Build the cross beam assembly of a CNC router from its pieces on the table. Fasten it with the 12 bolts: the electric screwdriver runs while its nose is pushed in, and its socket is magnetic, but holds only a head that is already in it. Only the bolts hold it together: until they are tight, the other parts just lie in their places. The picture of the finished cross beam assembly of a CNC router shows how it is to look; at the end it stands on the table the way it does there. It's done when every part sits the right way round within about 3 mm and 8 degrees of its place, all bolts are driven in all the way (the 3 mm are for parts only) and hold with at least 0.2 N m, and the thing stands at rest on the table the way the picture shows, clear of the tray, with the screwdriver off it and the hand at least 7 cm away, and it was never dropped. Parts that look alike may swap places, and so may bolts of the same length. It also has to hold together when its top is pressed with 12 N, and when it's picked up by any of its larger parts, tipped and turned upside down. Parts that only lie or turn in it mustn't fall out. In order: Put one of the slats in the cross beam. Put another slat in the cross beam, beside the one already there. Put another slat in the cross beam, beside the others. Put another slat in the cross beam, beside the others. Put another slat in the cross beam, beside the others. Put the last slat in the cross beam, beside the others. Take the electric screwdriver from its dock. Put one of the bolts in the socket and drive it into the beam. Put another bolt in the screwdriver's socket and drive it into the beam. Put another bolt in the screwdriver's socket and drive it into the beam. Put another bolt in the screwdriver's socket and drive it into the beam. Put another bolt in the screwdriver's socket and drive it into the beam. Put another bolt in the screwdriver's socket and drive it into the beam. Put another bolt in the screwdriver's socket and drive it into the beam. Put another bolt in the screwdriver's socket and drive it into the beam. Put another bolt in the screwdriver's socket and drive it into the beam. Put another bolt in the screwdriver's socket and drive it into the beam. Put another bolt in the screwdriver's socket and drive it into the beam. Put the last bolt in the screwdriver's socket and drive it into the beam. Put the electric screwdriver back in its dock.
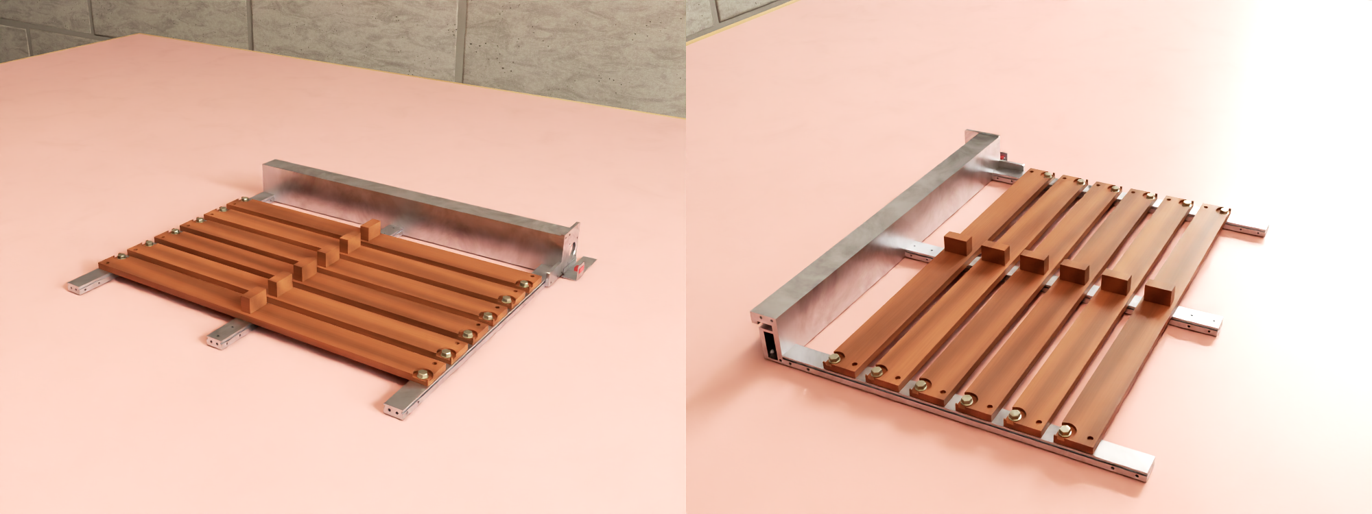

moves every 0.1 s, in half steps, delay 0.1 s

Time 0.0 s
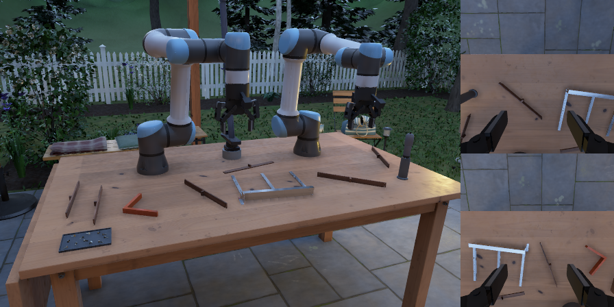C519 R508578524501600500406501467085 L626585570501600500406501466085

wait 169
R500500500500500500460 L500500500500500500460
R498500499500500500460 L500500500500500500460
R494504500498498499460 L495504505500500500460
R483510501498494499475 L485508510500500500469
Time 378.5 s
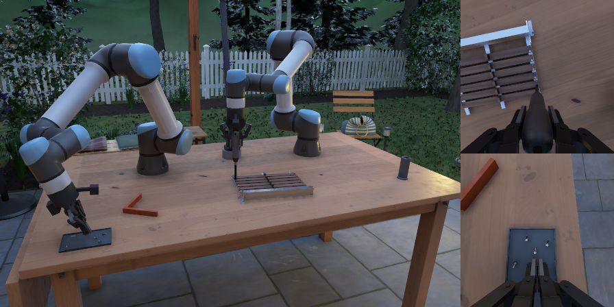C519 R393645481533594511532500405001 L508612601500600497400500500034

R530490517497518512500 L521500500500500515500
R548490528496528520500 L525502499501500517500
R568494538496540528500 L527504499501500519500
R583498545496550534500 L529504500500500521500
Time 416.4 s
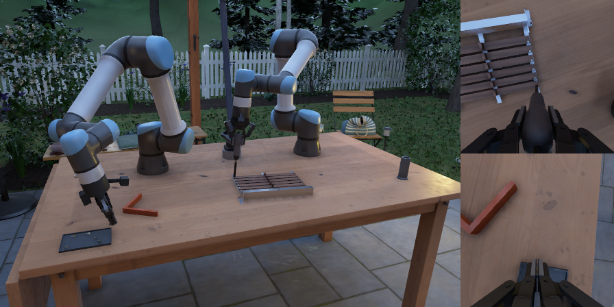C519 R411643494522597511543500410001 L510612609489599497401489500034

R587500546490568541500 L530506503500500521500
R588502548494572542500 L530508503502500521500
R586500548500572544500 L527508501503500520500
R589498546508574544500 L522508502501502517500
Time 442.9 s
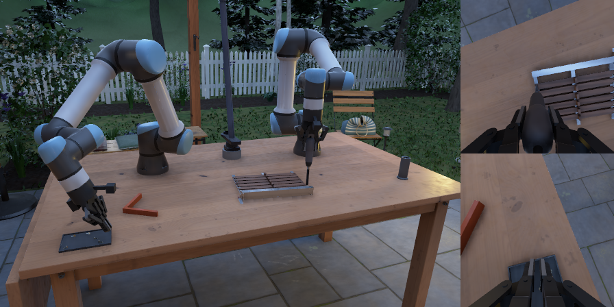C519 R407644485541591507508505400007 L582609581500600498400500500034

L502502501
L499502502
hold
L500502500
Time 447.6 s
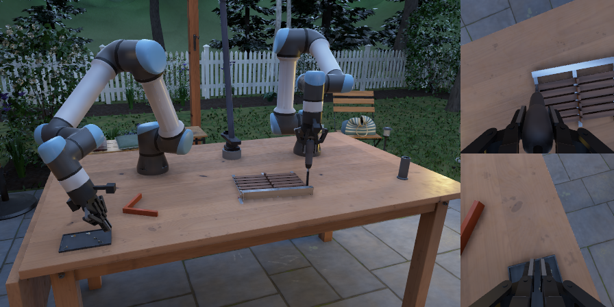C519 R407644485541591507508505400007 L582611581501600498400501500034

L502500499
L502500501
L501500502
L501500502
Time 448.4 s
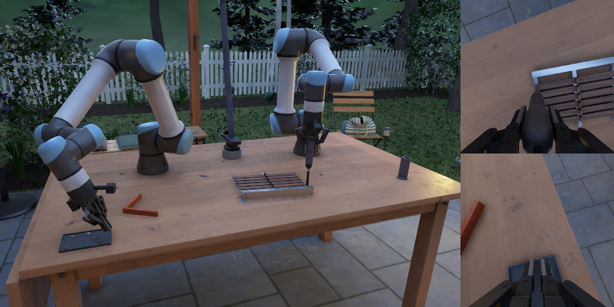C519 R407644485541591507508505400007 L582611581500600498400500500034

hold
hold
L500500500
hold
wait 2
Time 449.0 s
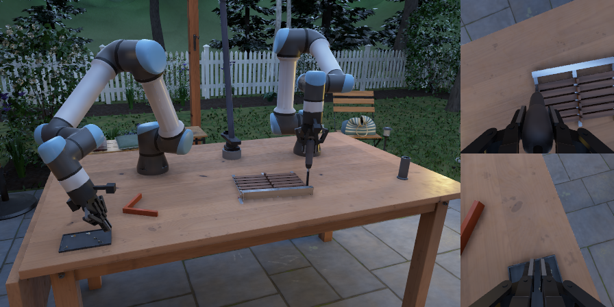C519 R407644485541591507508505400007 L582611581500600498400500500034

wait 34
L500502500
R499500498499504502500 L500504500
R495498495499514504500 L500506500
R493496490500526508500 L500508500
R487494482500544515500 L500508500
R482492476501560519500 L500508500
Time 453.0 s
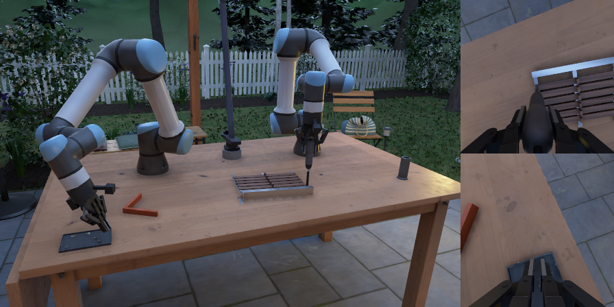C519 R406644484538592503497505400007 L582611581500600498400500500034

R477488471504574524500 L500508500
R472486467507582525500 L500508500
R470486466512584524500 L500508500
R472488467514582523500 L500508500
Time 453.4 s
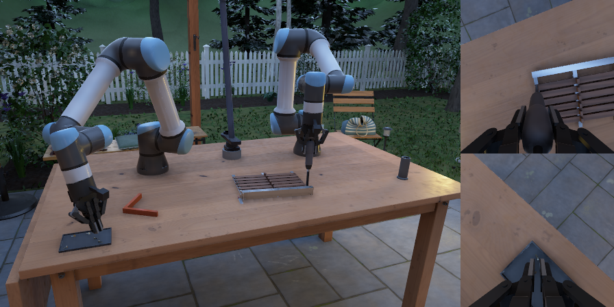C519 R401641478521597491447504415007 L582612581500600498400500500034

R477488473515574521500 L500508500
R481490478515562515500 L500508500
R488492484512544510500
R492498491509528507500 L500508500
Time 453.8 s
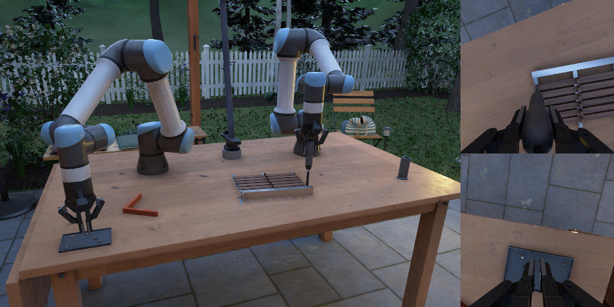C519 R396639472504600496410502456007 L582612581500600498400500500034

R497498495
R498500499502504501500 L500508500
L500510500
hold
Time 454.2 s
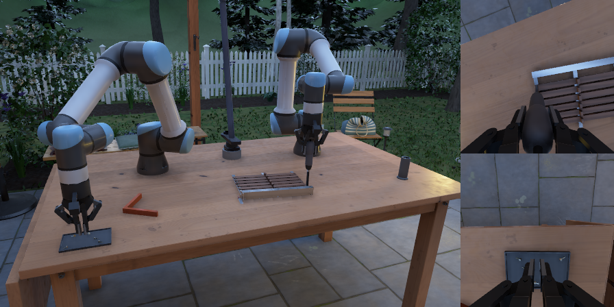C519 R395638471501600500405501468007 L582612581500600498400500500034

hold
L499510502
hold
hold
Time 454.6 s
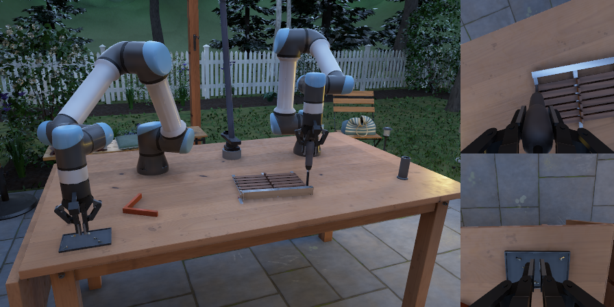C519 R395638471501600500405501468007 L582613581500600498400500500034

L500510500
hold
hold
hold
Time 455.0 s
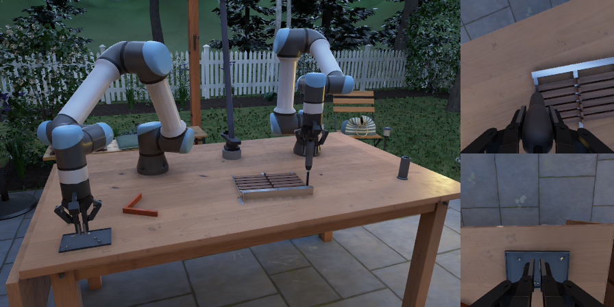C519 R395638471501600500405501468007 L582613581500600498400500500034

hold
hold
hold
hold
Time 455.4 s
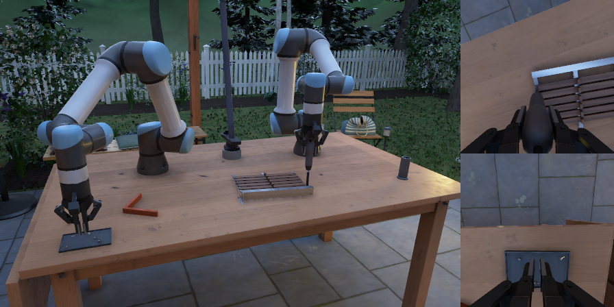C519 R395638471501600500405501468007 L582613581500600498400500500034

hold
hold
hold
hold
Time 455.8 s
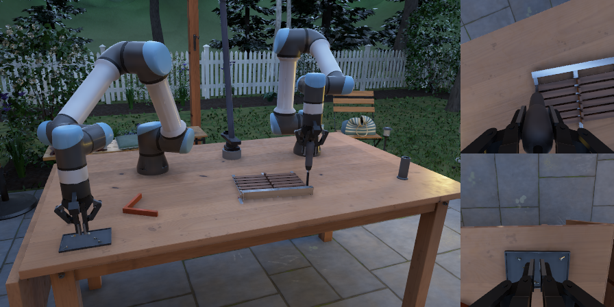C519 R395638471501600500405501468007 L582613581500600498400500500034

hold
hold
hold
hold
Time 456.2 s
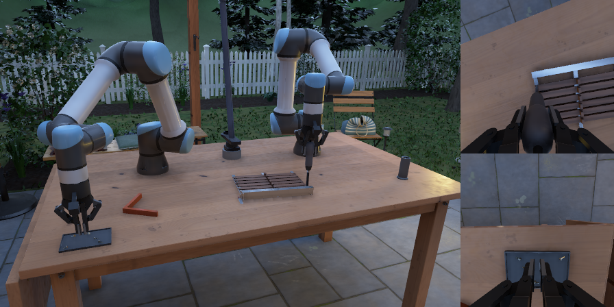C519 R395638471501600500405501468007 L582613581500600498400500500034

hold
hold
hold
hold
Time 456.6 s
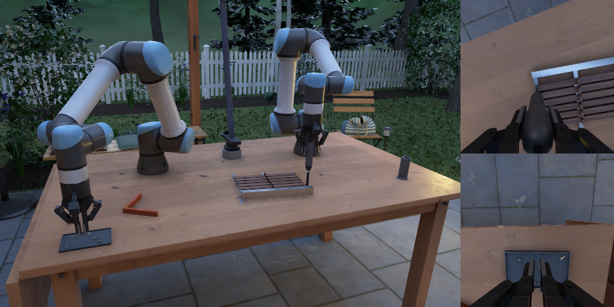C519 R395638471501600500405501468007 L582613581500600498400500500034

L499502502
L499496502
L494496500499500496500
L487500501500500492500
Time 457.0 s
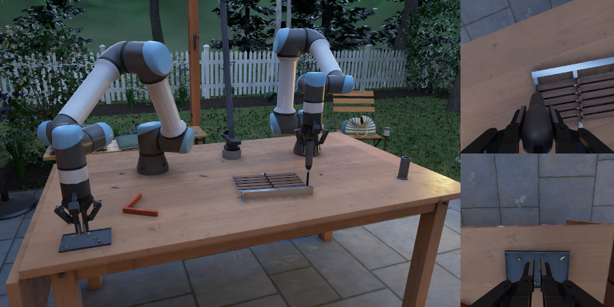C519 R395638471501600500405501468007 L582612581501600498400501500034

L482500499499500487500
L477502500499500483500
L473502501499500481500
L471504500498500479500
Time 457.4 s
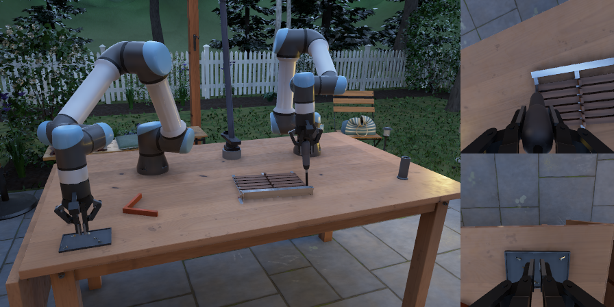C519 R395638471501600500405501468007 L578612581512599498401512500034

L471504500498500477500
L471504500500502477500
L473504499499502481500
L477502500499500483500
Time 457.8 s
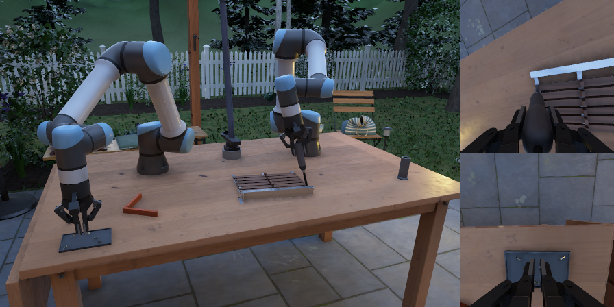C519 R395638471501600500405501468007 L571614581528596498404528500034

L484498499499500487500
L490494499500500492500
L494492498
L498492499
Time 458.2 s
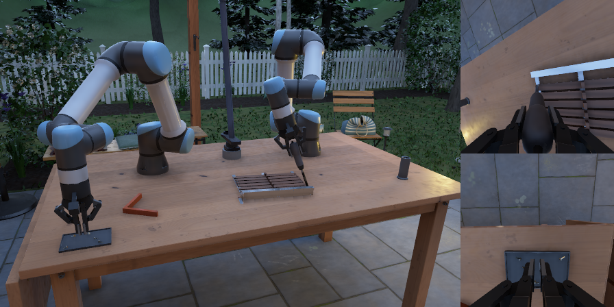C519 R395638471501600500405501468007 L568613581536593498407536500034

hold
hold
hold
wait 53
R500502500498494499500
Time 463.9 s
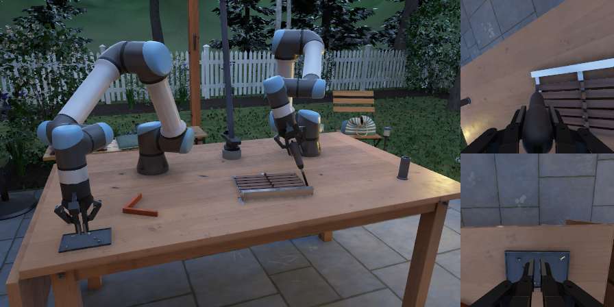C519 R395638471501600500405501468007 L568613581536593498407536500034

R501502502496484499500
R504504509492472498500
R508504517490450493500
R508504523486430490500
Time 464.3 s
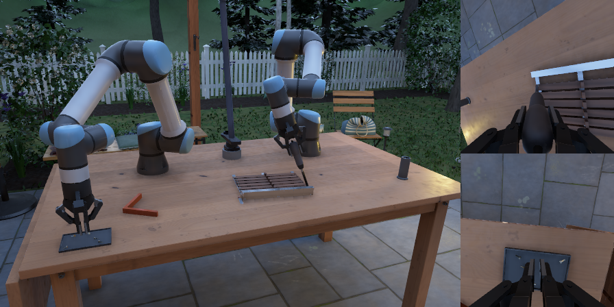C519 R395639472503600496412501453007 L568613581536593498407536500034

R509504527484414485500
R512508531485408479500
R512508531488406478500
R512510531492412477500
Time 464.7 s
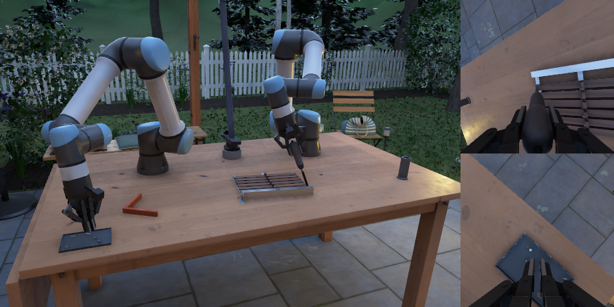C519 R398640478519598491458500409007 L568613581536593498407536500034

R509512526495428480500
R507516519500446485500
R503514511500466492500
R502512507502482494500
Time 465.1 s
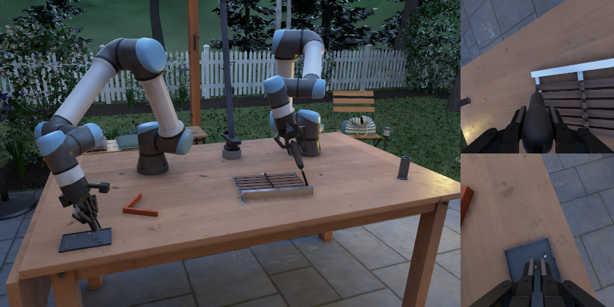C519 R400643483533594501506499400007 L568613581536593498407536500034

R501506502
hold
hold
hold
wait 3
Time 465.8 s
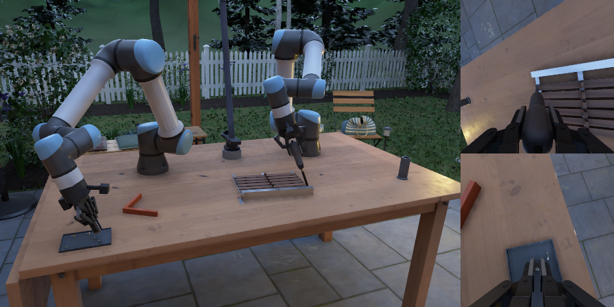C519 R400644484535594503510500401007 L568613581536593498407536500034

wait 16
R500502500
hold
R500508500
R500514500500502500500
R500520500500504500500
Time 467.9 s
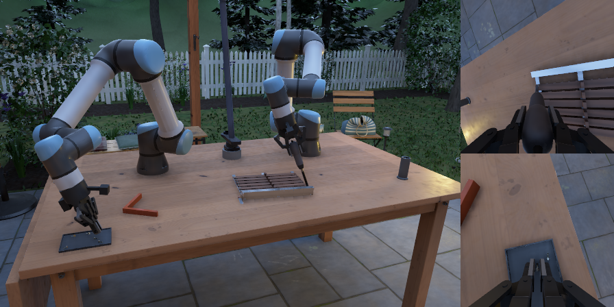C519 R400646484535594503510500401007 L568613581536593498407536500034

R500522500
R500520500500502500500
R498514499
R498506499
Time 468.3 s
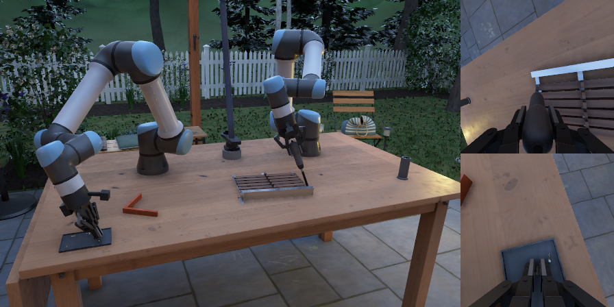C519 R400650484535594503508500400007 L568613581536593498407536500034

hold
R500502500
R501504498
hold
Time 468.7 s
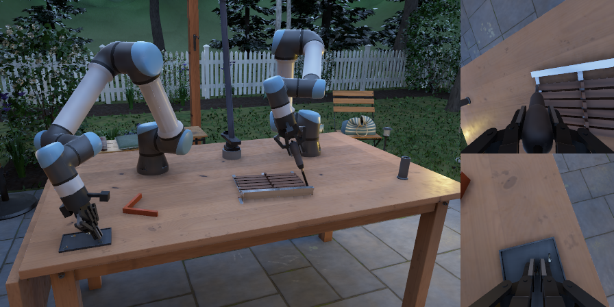C519 R400651484535594502508500400007 L568613581536593498407536500034

hold
R500498500500500500495
hold
R500504500
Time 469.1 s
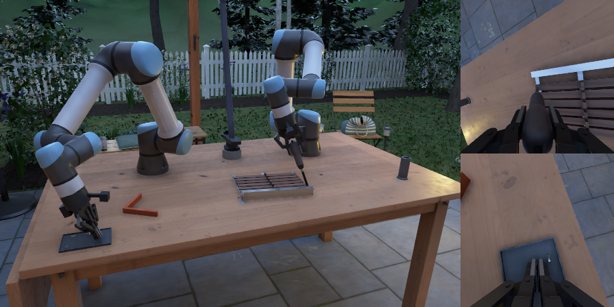C519 R400650483535594503508500400002 L568613581536593498407536500034

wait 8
R500502500
R500500500
R500492500
R499482502
R499476502
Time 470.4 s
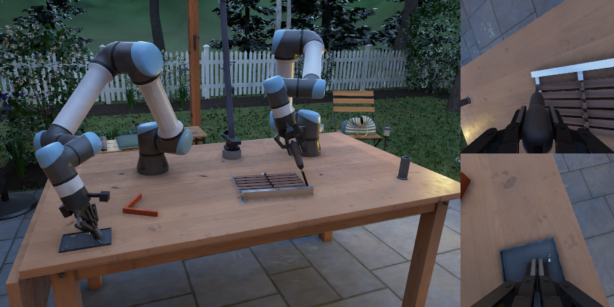C519 R400650483535594503508500400001 L568613581536593498407536500034

R500476500
R500482500
R500490500
hold
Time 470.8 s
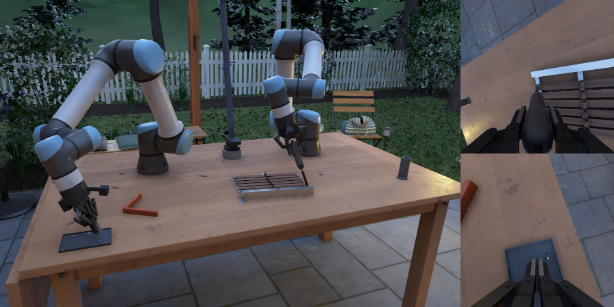C519 R399645484535594502508500400001 L568613581536593498407536500034

hold
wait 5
R500498500
L500496500
R506496502499502502500 L498492499
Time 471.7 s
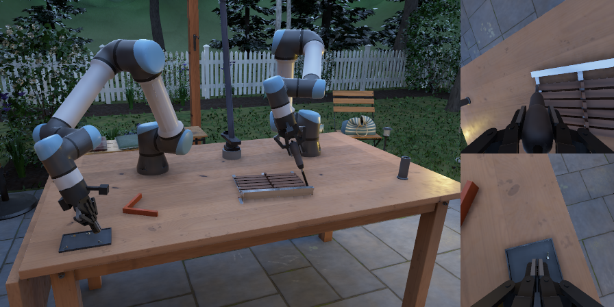C519 R399645484535594503508500400001 L568613581536593498407536500034

R511494505499506504500 L496488499
R525490513499514512500 L489480495
R541492524501524519500 L480474490499500502500
R558494535502536528500 L464474481501500504500
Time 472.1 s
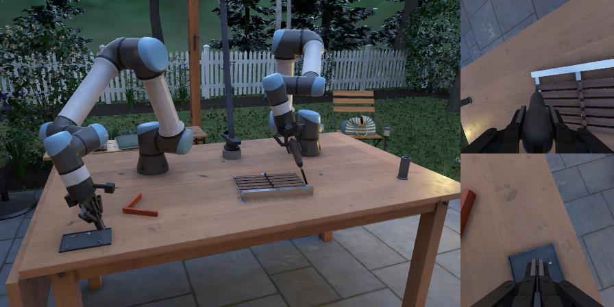C519 R404643486529596500500500400001 L566609580536593497407536500034

R574498546505546535500 L449476473500500506500
R585498551507552540500 L434480469500500508500
R590498555513556541500 L423484465499500510500
R591500553519556541500 L421488463499500510500
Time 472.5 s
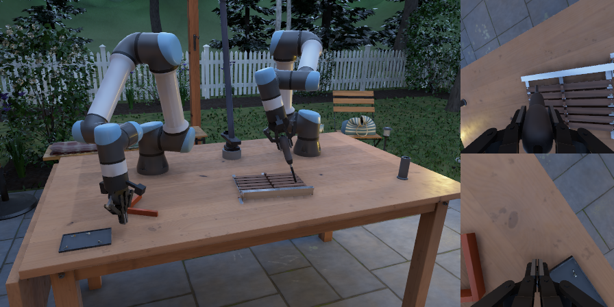C519 R420643496504600499465500406001 L554605574531595497405531500034

R593504552522556538500 L421488465501500511500
R593504554527556535500 L421488465501500511500
R590502555530556532500 L417488462499500512500
R588504554535556529500 L418488460499500512500
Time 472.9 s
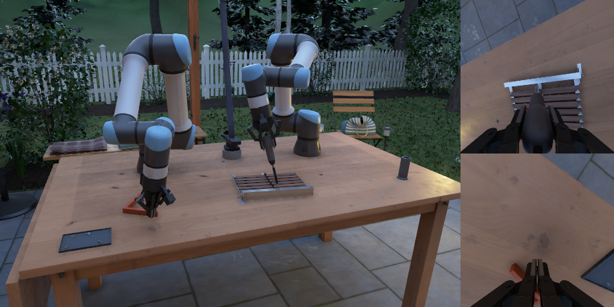C519 R440644508480596520430500429001 L537602566524597498403524500034

R585506553539556524500 L418488460499500510500
R583504557543558518500 L418488460499500510500
R584500562543560517500 L419488462499502510500
R584502562545558511500 L419488462499500512500
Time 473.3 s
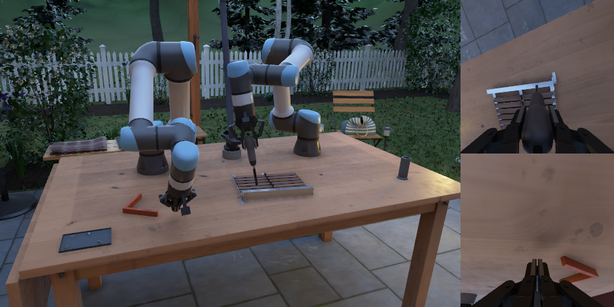C519 R458644520480582553407500464001 L519600558517599498401517500034

R582504561545558504500 L419488462499500512500
R576504555543554502500 L420488460499500510500
R565502548538546498500 L420490460501500511500
R550502537528536496500 L419492462501500511500
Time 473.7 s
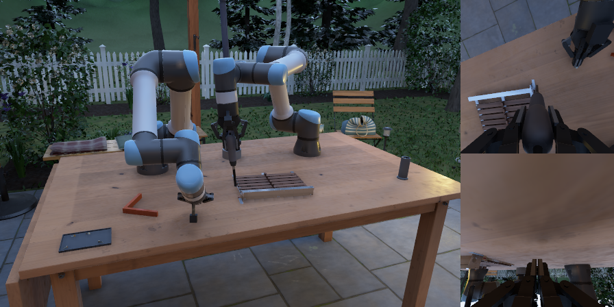C519 R475645532502562579400499503001 L501597550509600498400509500034

R535500524518526495500 L423492465499500510500
R519500514511516497500 L434496471497500510500
R507500504 L446502476498500508500
L467506484500500506500
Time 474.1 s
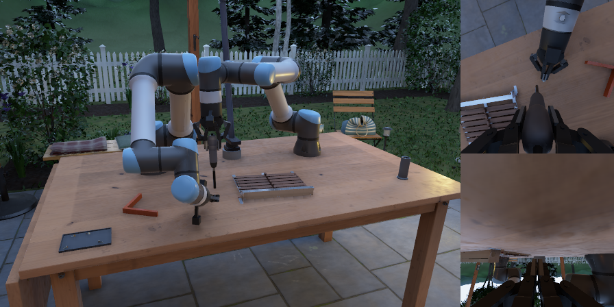C519 R481645537515552584402500518001 L485597543502600497400502500034

R500500500 L482506491
L493502496
hold
hold
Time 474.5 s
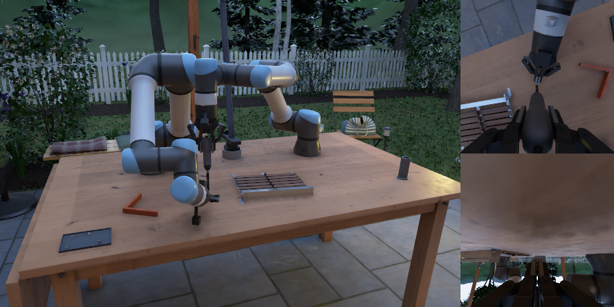C519 R481645537516551584402500519001 L482598541500600498400500500034

hold
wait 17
L500500500500498500500
L500500500500494500500
L502504499500482500500
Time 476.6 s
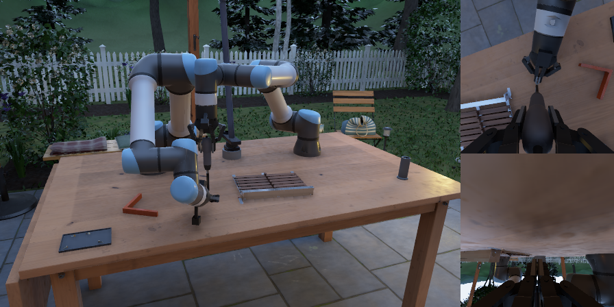C519 R481645537516552584402500519001 L482598541500600498400500499034

L503510497500460500500
L504514495500452500500
L501512496500466500500
R501498498 L501504498500484500500
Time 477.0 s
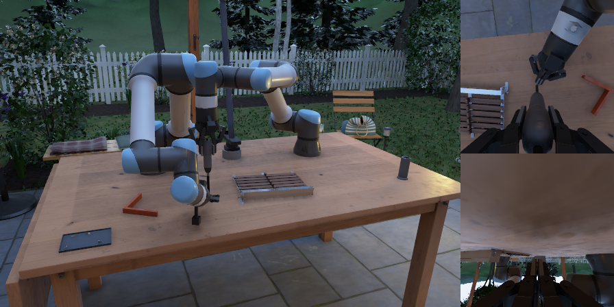C519 R481645537516551584402500519001 L482601540501600497404500472034

L500500500500494500500
R500500500
hold
hold
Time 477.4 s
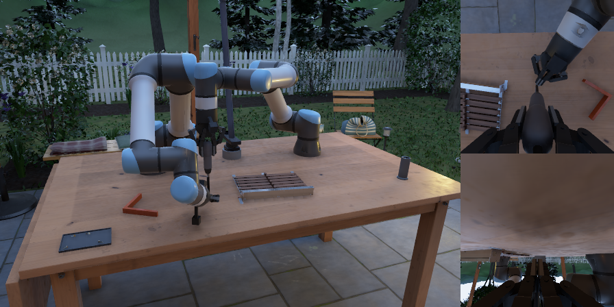C519 R481645537516551584402500519001 L482601540501600497405500468034

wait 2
L500500500
L500502500
L500502500
L500502500
hold
